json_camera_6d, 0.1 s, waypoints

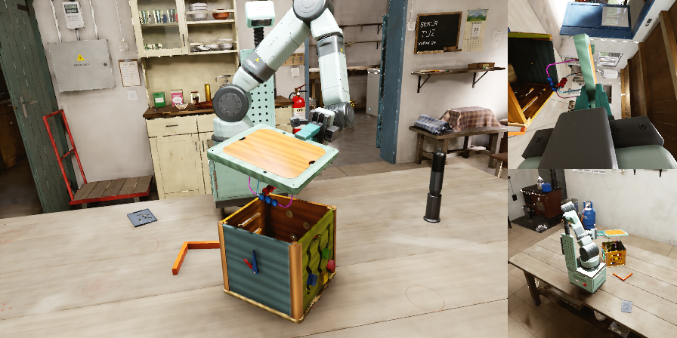R 110 -65 796, -56 36 -74, 10 -86 -50, 14. Camera 536, -6 -94 -33
{"arm": {"position": [0.110, -0.065, 0.796], "rotation": [0.820, 0.356, -0.448, 0.104, -0.862, -0.496], "gripper": 0.014}}

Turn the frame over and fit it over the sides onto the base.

{"arm": {"position": [0.113, -0.013, 0.811], "rotation": [0.827, 0.206, -0.522, -0.032, -0.911, -0.410], "gripper": 0.000}}
